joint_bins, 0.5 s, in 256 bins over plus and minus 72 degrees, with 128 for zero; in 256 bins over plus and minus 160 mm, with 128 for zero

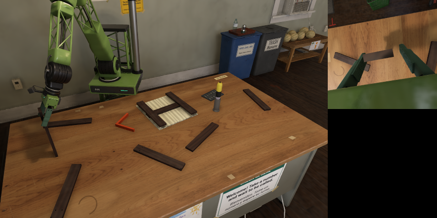R joints -1 28 115 -57 29 -78, 816 -82 232, 33 -40 -86, -78 -62 -1, 87. Torso joints 569. Base. Camera 1632 581 876, -83 -8 -56, -10 100 -1

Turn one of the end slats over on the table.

121 130 139 68 145 189 213 128 128 128 128
